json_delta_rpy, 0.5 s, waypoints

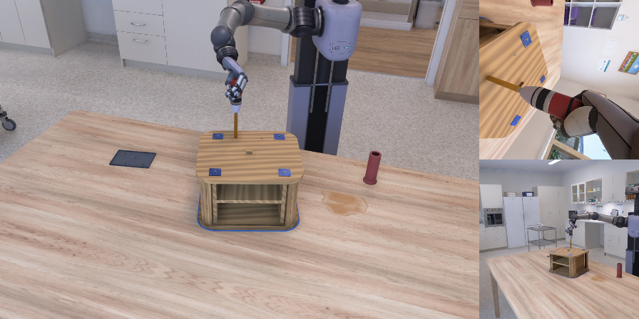R 612 -496 346, 62 -44 -66, 57 82 -1, 0, tips 15 44 99, 17 47 106, 4 36 100, -11 40 102. Base. Camera 1776 -608 912, -82 10 -56, 12 99 1

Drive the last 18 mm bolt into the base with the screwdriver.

{"arm": {"position": {"x": 0.0, "y": -2.3, "z": -4.3}, "rotation": {"roll": -0.4, "pitch": 0.1, "yaw": 0.0}, "thumb": {"thumb_x": 7.0, "thumb_y": 23.0, "thumb_z": -16.2}, "index": {"index_x": -1.0, "index_y": -29.0, "index_z": -17.0}, "middle": {"middle_x": 0.0, "middle_y": -0.5, "middle_z": -0.2}, "ring": {"ring_x": 0.0, "ring_y": -0.1, "ring_z": 0.0}}, "base": {"forward": -0.1, "left": 0.2, "turn_left": 0.0}}
